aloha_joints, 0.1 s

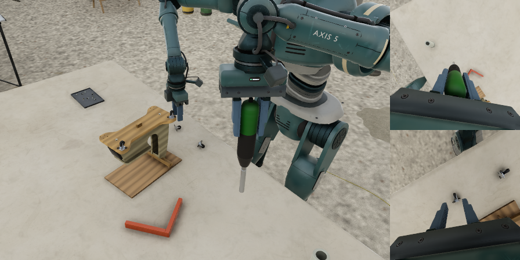R joints 83 69 -125 124 -118 58 -104, 299 -296 68, 0 0 -100, 22 98 0, 35. L joints 111 43 -91 86 96 -105 97, 510 264 424, 7 12 -99, 82 -58 -1, 34. Torso joints 454. Base. Camera 896 612 800, -48 -64 -60, -80 60 0
[1.936, 0.757, -1.594, 1.504, 1.681, -1.839, 1.691, 0.31, 1.449, 1.210, -2.183, 2.162, -2.064, 1.012, -1.812, 0.32, 0.454, 0.000, 0.000, 0.000]

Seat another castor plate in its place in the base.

[1.926, 0.764, -1.597, 1.518, 1.676, -1.827, 1.698, 0.00, 1.325, 1.182, -2.126, 2.104, -2.123, 0.973, -1.882, 0.32, 0.461, 0.000, 0.000, 0.000]
